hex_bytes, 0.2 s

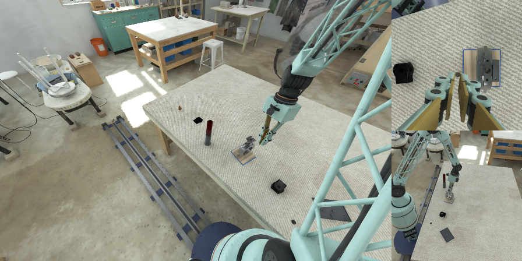R 370 611 440, -8 98 -19, -38 15 91, 8. Base. Head 12 50. Camera 820, 0 77 64, 100 0 0

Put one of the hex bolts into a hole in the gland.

96E8F176A7007CF6F7F7D800800800800800
